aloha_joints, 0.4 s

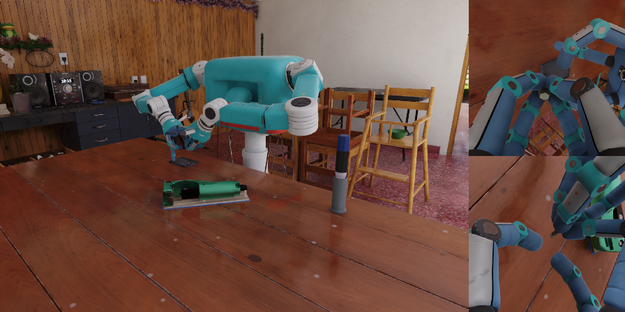R joints 53 48 -58 116 -97 53 -112, 387 -41 877, 1 71 -70, 100 0 0, 16, tips 0 -15 111, 94 0 111, 0 15 111, -95 0 109. L joints 63 42 -66 113 -98 48 32, 387 -12 889, 0 -71 -70, 71 -50 50, 1, tips 0 6 123, 9 0 123, 0 -8 123, -6 0 123. Torso joints 406. Base. Camera 1146 901 1216, -71 -64 -30, -67 75 -2
[1.103, 0.738, -1.155, 1.975, -1.716, 0.830, 0.559, 0.01, 0.000, 0.006, 0.123, 0.009, 0.000, 0.123, 0.000, -0.008, 0.123, -0.006, 0.000, 0.123, 0.918, 0.834, -1.005, 2.031, -1.692, 0.918, -1.950, 0.13, 0.000, -0.015, 0.111, 0.094, 0.000, 0.111, 0.000, 0.015, 0.111, -0.095, 0.000, 0.109, 0.406, 0.000, 0.000, 0.000]

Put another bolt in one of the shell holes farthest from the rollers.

[1.110, 0.791, -1.138, 2.006, -1.674, 0.855, 0.542, 0.00, 0.000, 0.002, 0.122, 0.001, 0.000, 0.119, 0.000, -0.002, 0.119, -0.003, 0.000, 0.122, 0.908, 0.958, -0.933, 2.092, -1.568, 0.944, -2.010, 0.13, 0.000, -0.015, 0.111, 0.097, 0.000, 0.108, 0.000, 0.015, 0.111, -0.096, 0.000, 0.109, 0.406, 0.000, 0.000, 0.000]
